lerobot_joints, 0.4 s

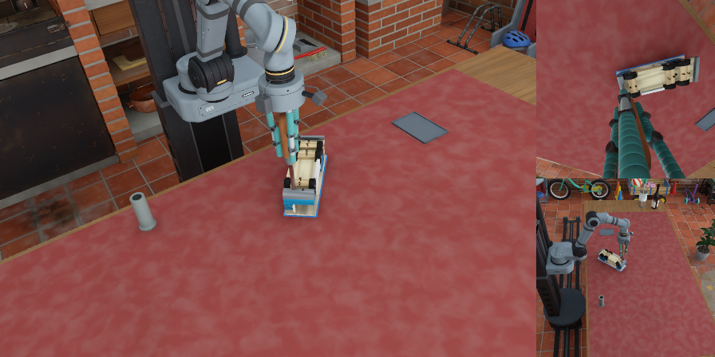R joints 4 -12 16 98 -22 76 87, 557 31 199, 1 -1 -100, -98 18 -2, 32. Torso joints 677. Base. Camera 1429 -386 906, -72 29 -63, 46 88 -13
{"j1.pos": 4.5, "j2.pos": -12.5, "j3.pos": 16.4, "j4.pos": 98.5, "j5.pos": -22.4, "j6.pos": 76.2, "j7.pos": 87.2, "grip.pos": 25, "t1.pos": 676.7, "forward.pos": 0.0, "left.pos": 0.0, "turn_left.pos": 0.0}

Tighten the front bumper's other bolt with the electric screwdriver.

{"j1.pos": 4.6, "j2.pos": -12.4, "j3.pos": 16.8, "j4.pos": 98.8, "j5.pos": -22.0, "j6.pos": 75.5, "j7.pos": 87.3, "grip.pos": 0, "t1.pos": 676.5, "forward.pos": 0.0, "left.pos": 0.0, "turn_left.pos": 0.0}
